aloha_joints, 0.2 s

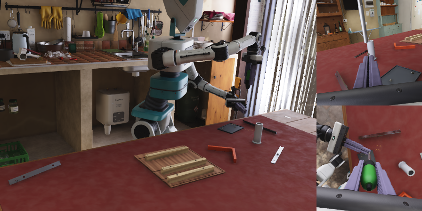R joints 101 -7 -81 55 -86 103 22, 500 64 276, 0 -1 -100, 66 -75 1, 30. L joints 11 38 -32 92 -45 38 -99, 495 70 99, 43 -90 -4, -90 -43 0, 2. Torso joints 343. Base. Camera 589 -1949 702, -29 91 -29, 95 31 5
[0.199, 0.667, -0.565, 1.603, -0.779, 0.669, -1.736, 0.02, 1.761, -0.115, -1.411, 0.963, -1.493, 1.801, 0.375, 0.23, 0.343, 0.000, 0.000, 0.000]

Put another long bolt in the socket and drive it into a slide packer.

[0.198, 0.667, -0.565, 1.603, -0.778, 0.669, -1.737, 0.03, 1.735, -0.103, -1.423, 0.990, -1.505, 1.778, 0.386, 0.00, 0.343, 0.000, 0.000, 0.000]
